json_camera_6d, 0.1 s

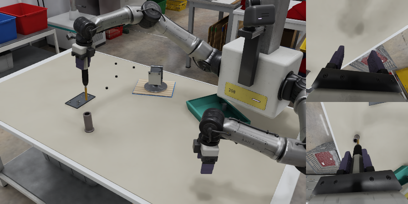R -312 -166 1325, -18 81 55, 50 -41 76, 28. L 180 211 1037, -4 84 54, 2 54 -84, 64. Base. Camera 899, -1 -85 -53
{"right": {"position": [-0.312, -0.166, 1.325], "rotation": [-0.846, -0.416, 0.335, 0.502, -0.407, 0.763], "gripper": 0.028}, "left": {"position": [0.180, 0.211, 1.037], "rotation": [0.999, 0.022, 0.040, 0.022, 0.536, -0.844], "gripper": 0.064}, "base": [0.000, 0.000, 0.000]}

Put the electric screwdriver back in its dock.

{"right": {"position": [-0.323, -0.133, 1.311], "rotation": [-0.834, -0.394, 0.387, 0.541, -0.442, 0.716], "gripper": 0.000}, "left": {"position": [0.180, 0.211, 1.037], "rotation": [0.999, 0.023, 0.041, 0.022, 0.537, -0.844], "gripper": 0.064}, "base": [0.000, 0.000, 0.000]}
